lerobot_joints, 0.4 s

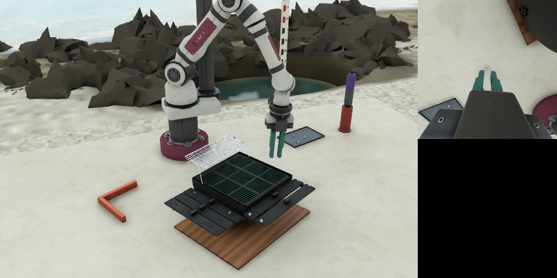R joints -49 32 120 -12 36 54, 222 246 54, -2 -5 -100, -21 -98 5, 14. Camera 1349 -300 773, -85 24 -47, 29 96 -3
{"j1.pos": -49.0, "j2.pos": 31.9, "j3.pos": 119.6, "j4.pos": -11.9, "j5.pos": 36.2, "j6.pos": 53.9, "grip.pos": 18}

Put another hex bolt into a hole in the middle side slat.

{"j1.pos": -47.8, "j2.pos": 31.4, "j3.pos": 122.5, "j4.pos": -7.5, "j5.pos": 30.4, "j6.pos": 60.7, "grip.pos": 18}
